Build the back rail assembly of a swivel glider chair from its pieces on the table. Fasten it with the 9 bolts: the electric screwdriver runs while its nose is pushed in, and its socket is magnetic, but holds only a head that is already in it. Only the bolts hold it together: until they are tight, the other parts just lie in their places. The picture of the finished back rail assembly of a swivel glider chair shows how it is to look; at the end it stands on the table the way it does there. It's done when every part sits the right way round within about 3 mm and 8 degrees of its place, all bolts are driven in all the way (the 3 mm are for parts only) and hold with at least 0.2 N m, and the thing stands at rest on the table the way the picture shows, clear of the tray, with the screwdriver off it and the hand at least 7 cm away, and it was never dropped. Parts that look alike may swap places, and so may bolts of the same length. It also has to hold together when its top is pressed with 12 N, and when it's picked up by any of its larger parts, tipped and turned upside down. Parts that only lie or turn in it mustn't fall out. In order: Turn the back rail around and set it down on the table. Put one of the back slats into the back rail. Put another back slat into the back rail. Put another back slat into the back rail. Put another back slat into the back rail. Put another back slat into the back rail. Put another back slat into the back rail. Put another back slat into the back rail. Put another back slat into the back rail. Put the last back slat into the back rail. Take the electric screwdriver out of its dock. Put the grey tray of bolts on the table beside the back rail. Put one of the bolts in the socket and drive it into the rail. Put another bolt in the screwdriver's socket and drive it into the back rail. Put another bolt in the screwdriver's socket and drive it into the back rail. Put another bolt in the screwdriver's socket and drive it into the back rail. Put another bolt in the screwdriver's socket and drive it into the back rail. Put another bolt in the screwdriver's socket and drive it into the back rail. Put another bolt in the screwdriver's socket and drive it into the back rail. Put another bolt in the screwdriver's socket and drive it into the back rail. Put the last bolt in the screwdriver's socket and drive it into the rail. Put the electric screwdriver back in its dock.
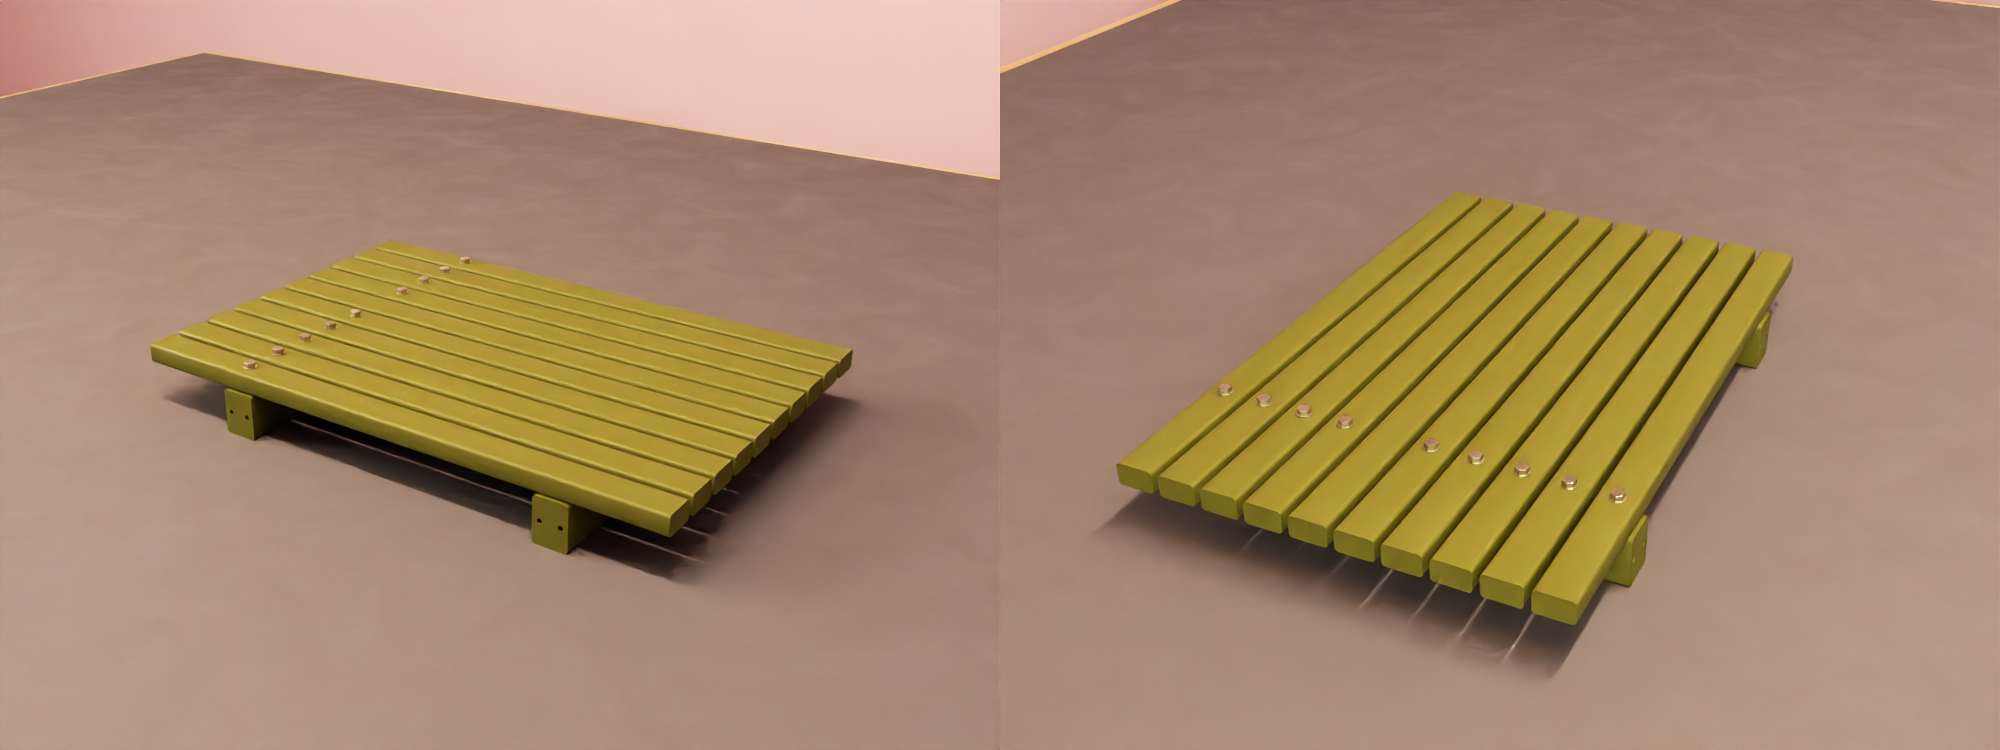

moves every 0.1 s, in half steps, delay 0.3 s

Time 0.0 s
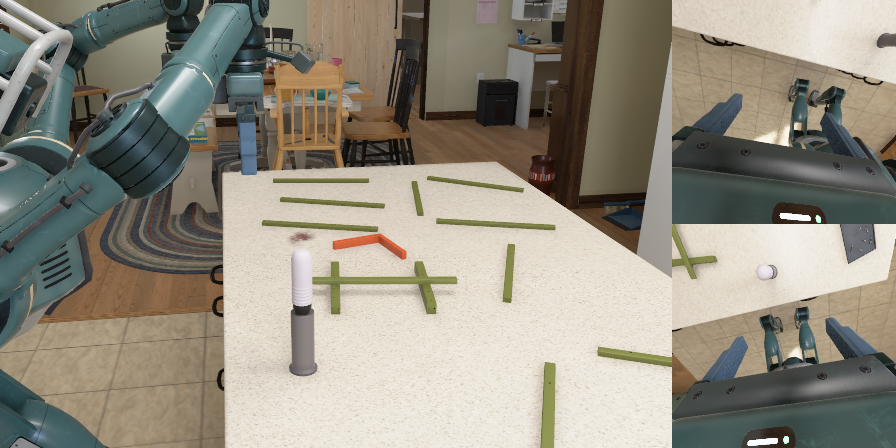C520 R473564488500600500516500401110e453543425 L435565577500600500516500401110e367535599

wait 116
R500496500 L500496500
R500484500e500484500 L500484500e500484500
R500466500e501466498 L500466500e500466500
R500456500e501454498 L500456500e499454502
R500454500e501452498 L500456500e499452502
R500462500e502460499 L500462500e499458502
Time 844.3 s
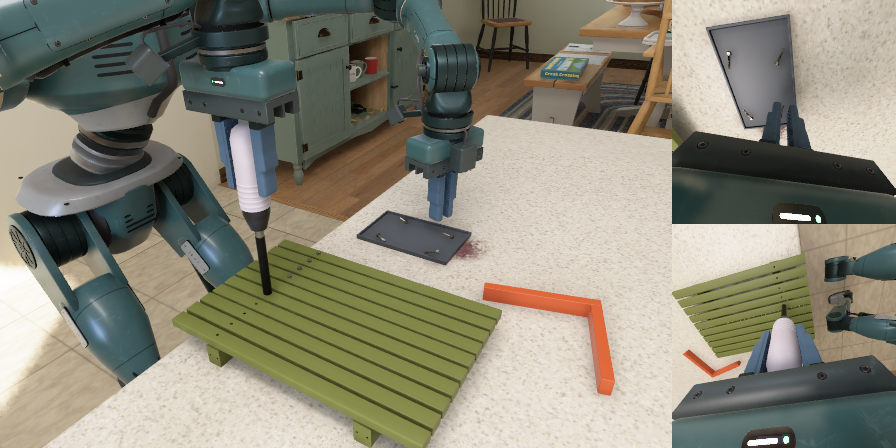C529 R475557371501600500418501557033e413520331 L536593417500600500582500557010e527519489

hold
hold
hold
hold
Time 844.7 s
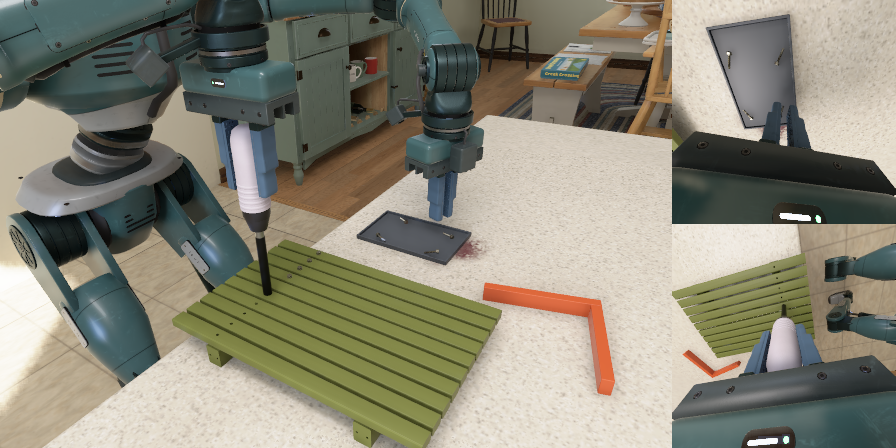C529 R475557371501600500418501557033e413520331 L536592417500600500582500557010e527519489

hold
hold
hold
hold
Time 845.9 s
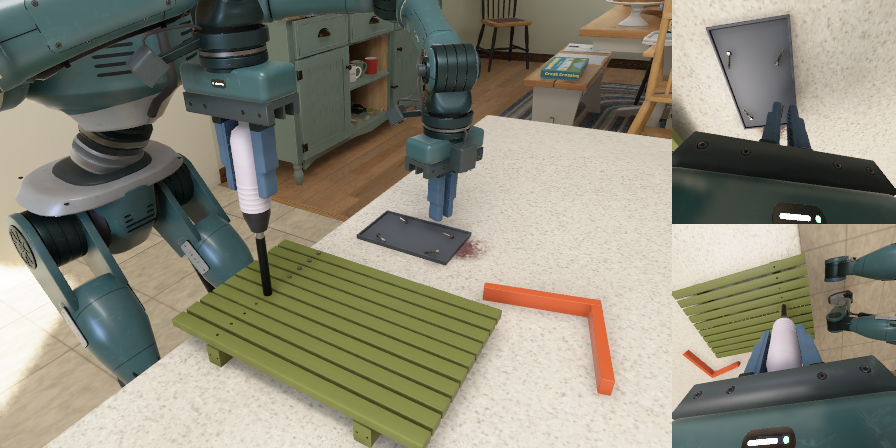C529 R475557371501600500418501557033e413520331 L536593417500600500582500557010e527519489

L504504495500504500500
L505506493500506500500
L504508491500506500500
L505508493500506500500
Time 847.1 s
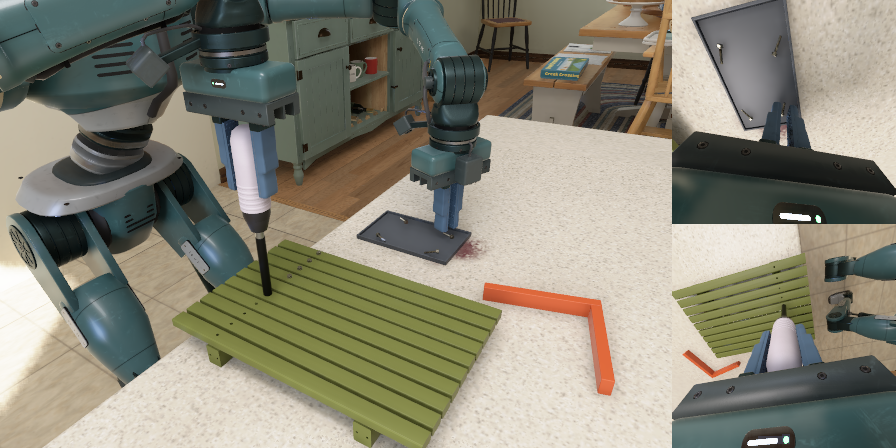C529 R475557371501600500418501557033e413520331 L538596414500600500586500551010e526521486

L502510499
L502508499
L502506499
L500506500
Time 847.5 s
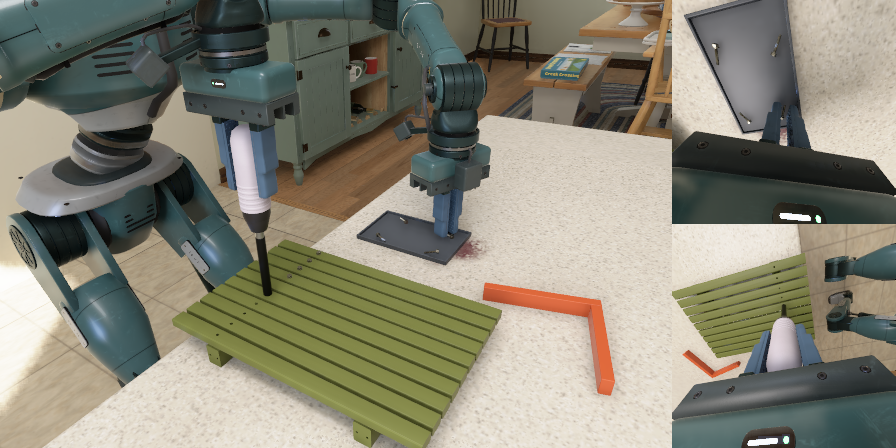C529 R475557371501600500418501557033e413520331 L538598414500600500586500552010e526522485

L500506500
L500500500
R502510499
hold
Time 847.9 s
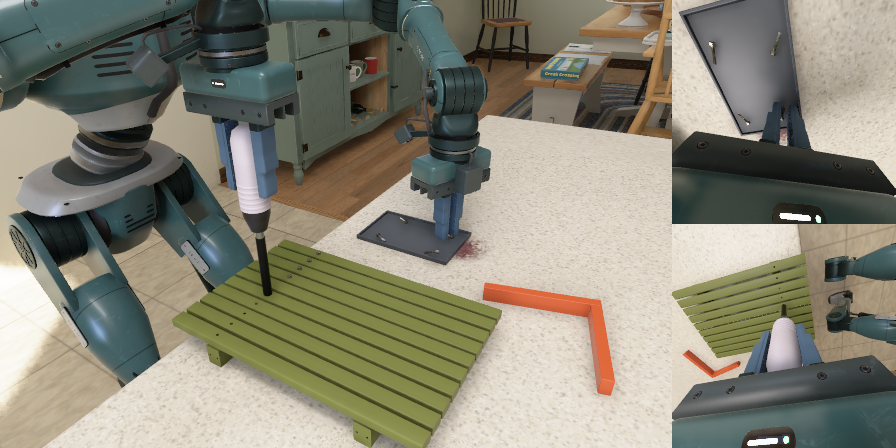C529 R475557371501600500418501557033e413520331 L538599414500600500586500552010e526523485

hold
hold
hold
L500502500500500500490
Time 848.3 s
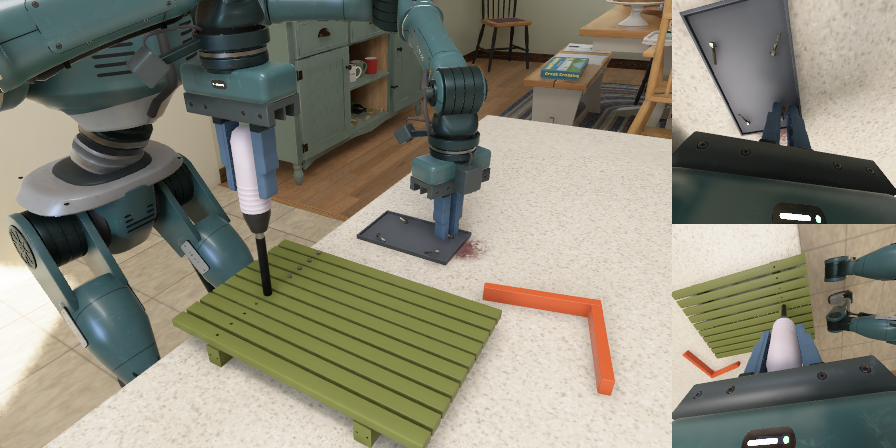C529 R475557371501600500418500557033e413520331 L538599414500600500586500551010e526523485

hold
hold
hold
hold
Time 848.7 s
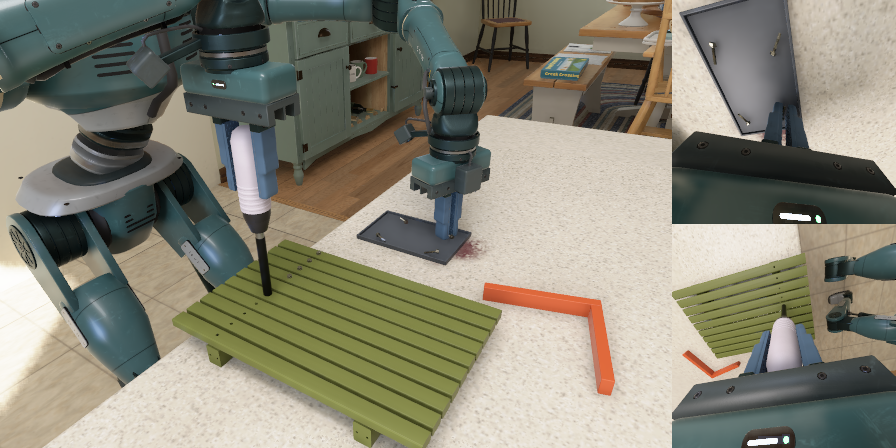C529 R475557371501600500418500557033e413520331 L538599414500600500586500552003e526523485

L500492500
L501482502
L501462502
L502444499
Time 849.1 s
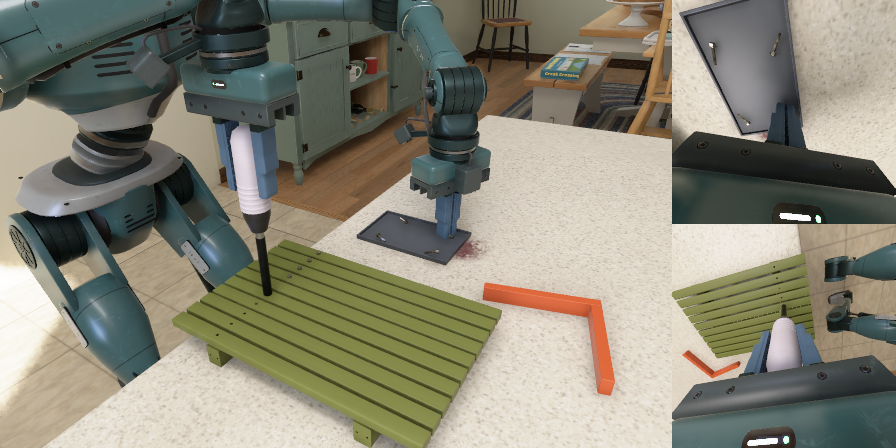C529 R475557371501600500418501557033e413520331 L538599414500600500586500551002e526523485

L501454497
L502482499
hold
hold
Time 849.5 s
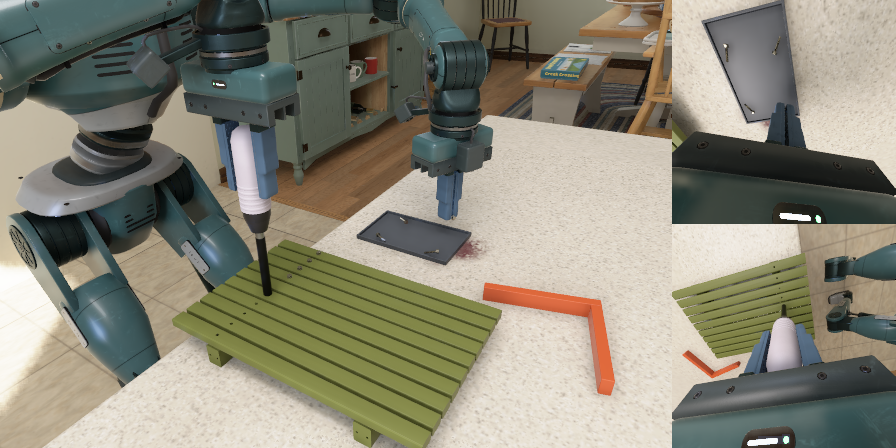C529 R475557371501600500418501557033e413520331 L538590414500600500586500551002e527519487

hold
hold
hold
hold
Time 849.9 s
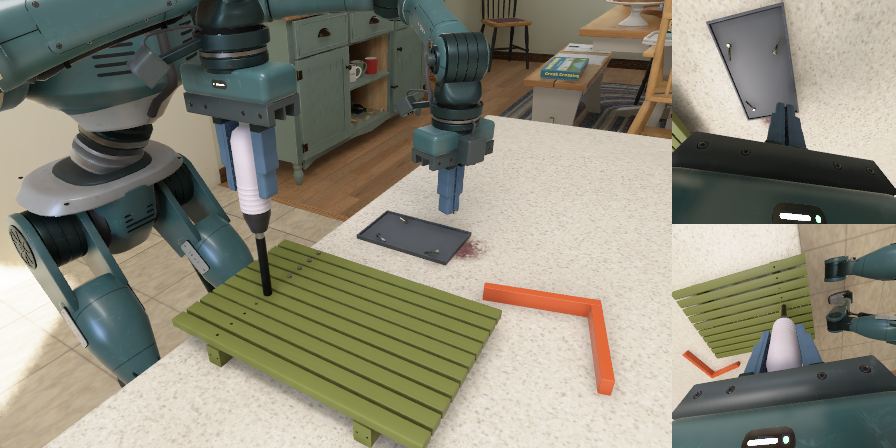C529 R475557371501600500418500557033e413520331 L538589415500600500586500552002e527518487

hold
hold
hold
hold
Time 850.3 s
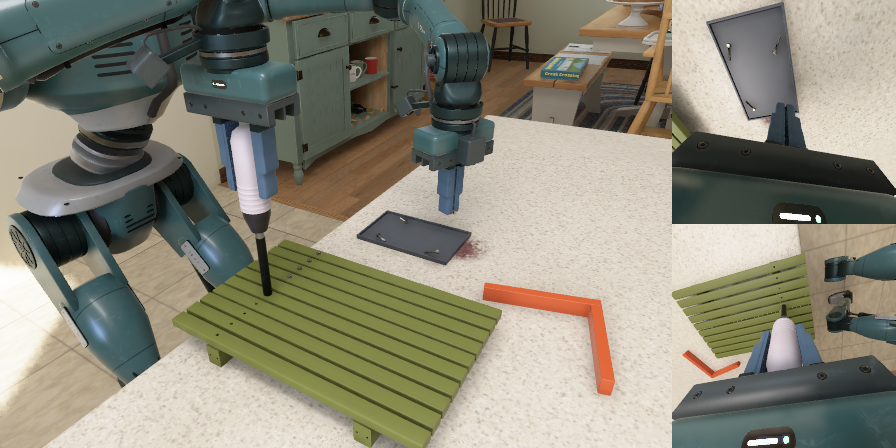C529 R475557371501600500418501557033e413520331 L538589414500600500586500552002e527518487

hold
hold
L500500500
hold
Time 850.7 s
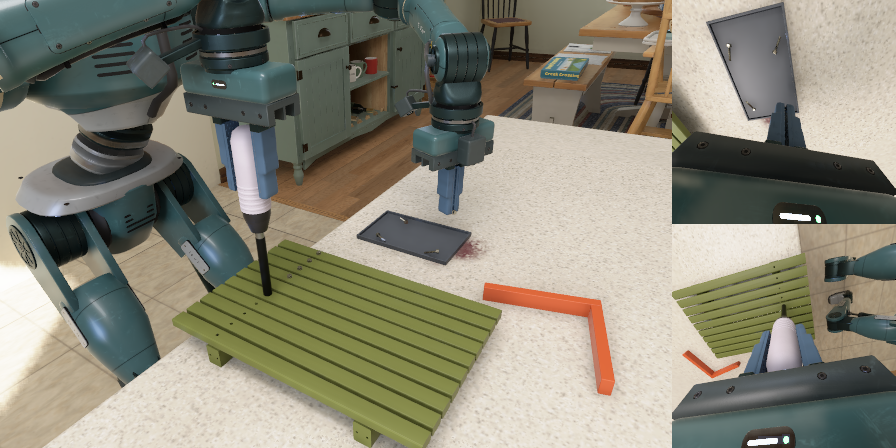C529 R475557371501600500418500557033e413520331 L538589414500600500586500551002e527518487

hold
hold
hold
hold
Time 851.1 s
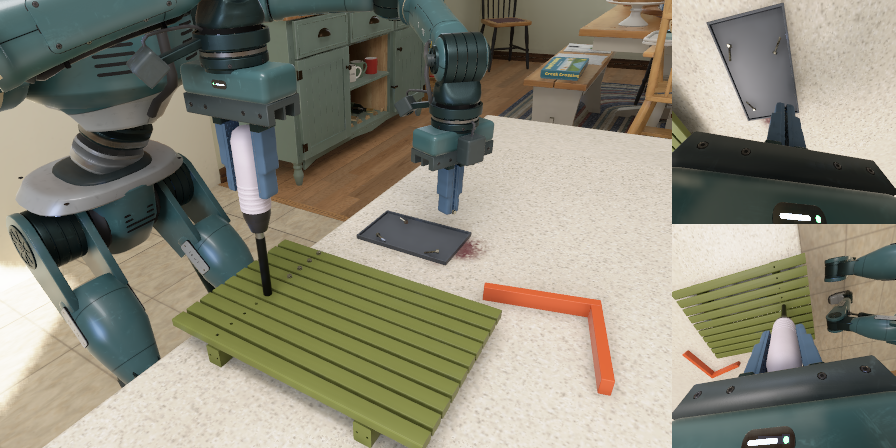C529 R475557371501600500418501557033e413520331 L538589415500600500586500551002e527518487

hold
hold
hold
hold
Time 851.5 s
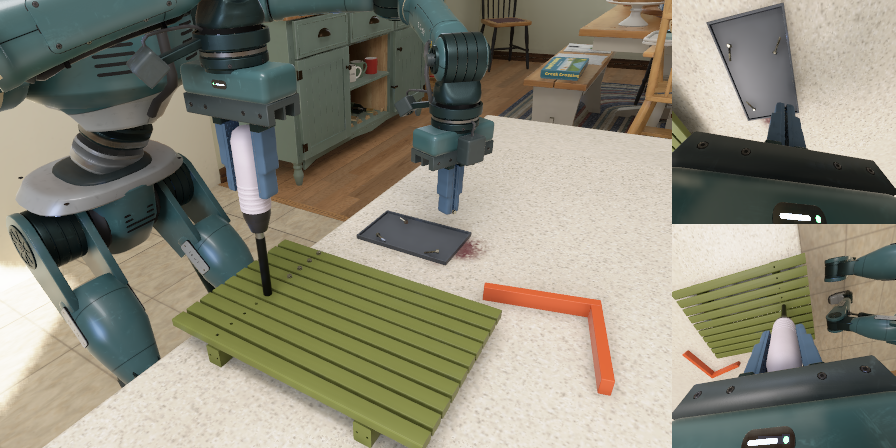C529 R475557371501600500418500557033e413520331 L538589415500600500586500551002e527518487

hold
hold
hold
hold
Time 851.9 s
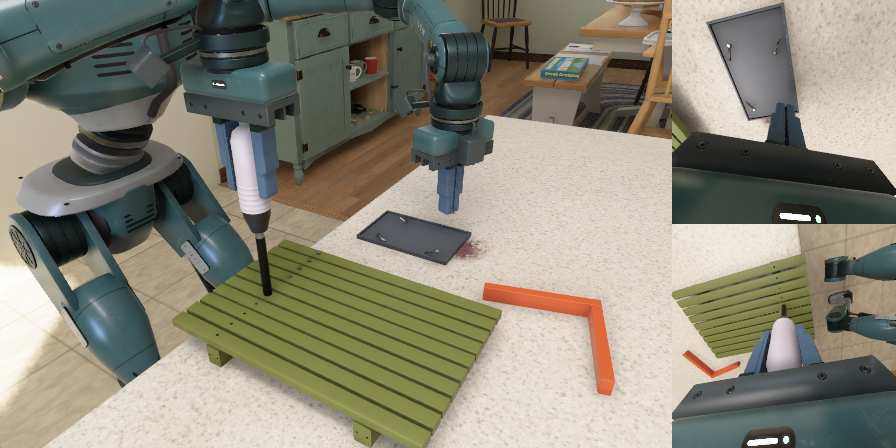C529 R475557371501600500418500557033e413520331 L538589415500600500586500552002e527518487

hold
hold
hold
hold
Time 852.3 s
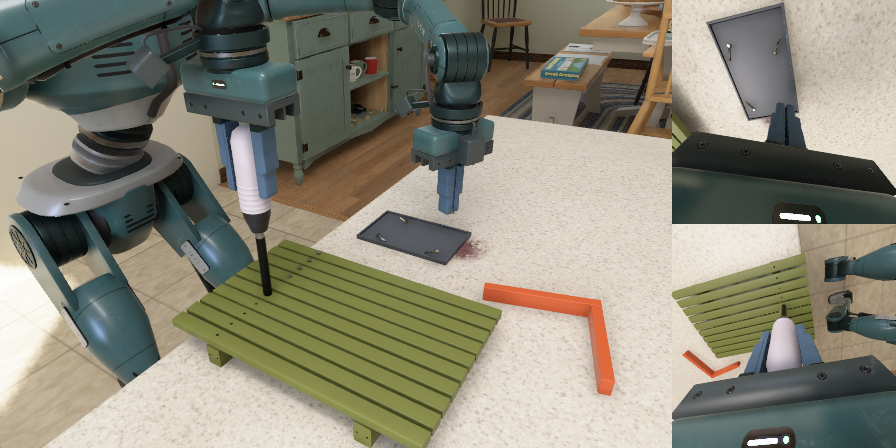C529 R475557371501600500418500557033e413520331 L538589415500600500586500552002e527518487

hold
hold
hold
hold
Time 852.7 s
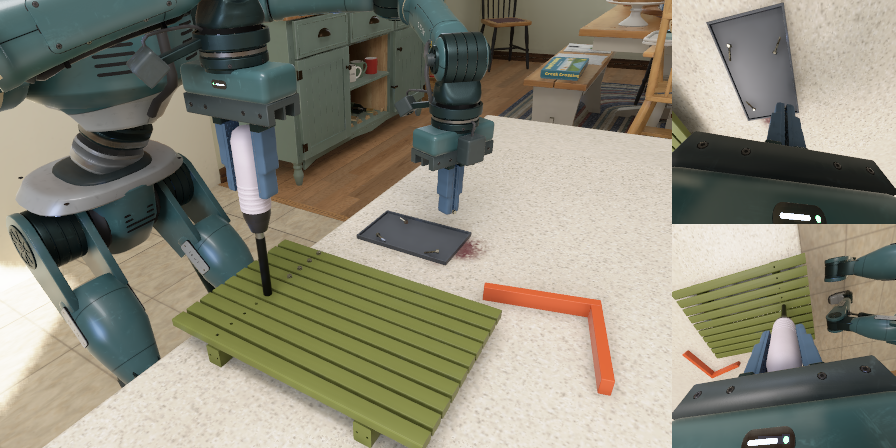C529 R475557371501600500418500557033e413520331 L538589415500600500586500552002e527518487

hold
hold
L499500498498502501500
R500506500 L493500492493508504500
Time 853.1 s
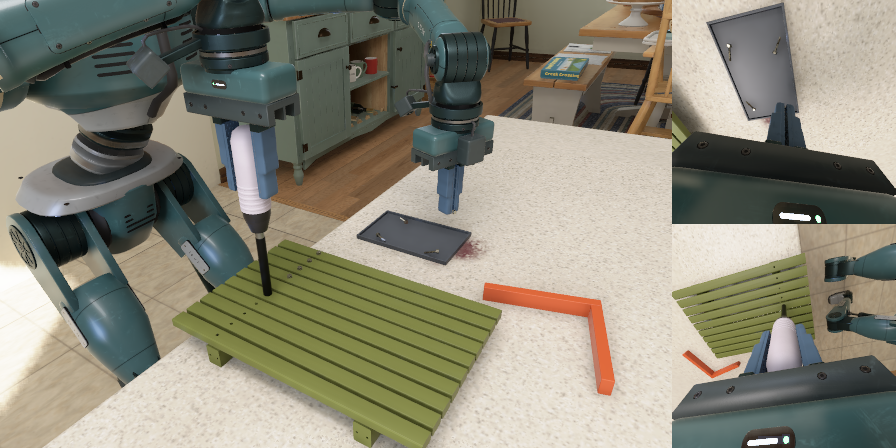C529 R475557371501600500418501557033e413520331 L538589415500600500586500552002e527518487

R500502500e495490499 L486500487484514509500
R500500500 L472496479472524516500
R498498501e495484499 L459494473463532519500
R500498500 L453492467454538520500
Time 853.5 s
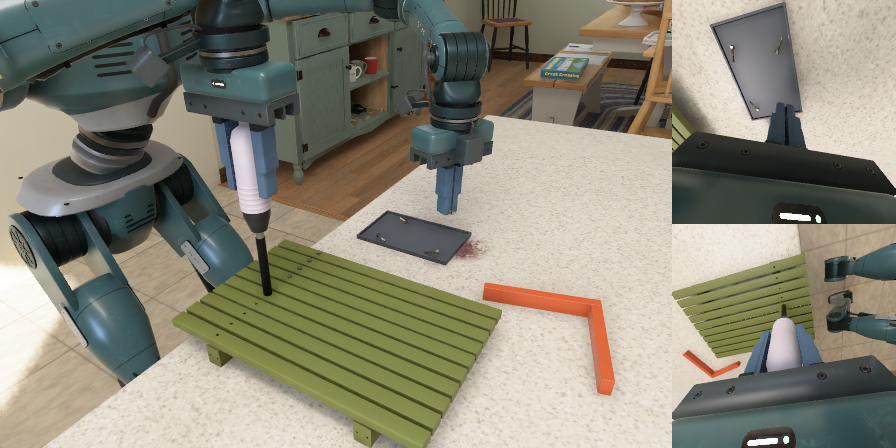C529 R475557371501600500418501557033e413520331 L537589413497600496588504548002e527519488

R500498500 L452490465449540520500
R499496498 L454488464445538517500
R497492499 L452486465443536514500
R498490501 L454484468443534509500
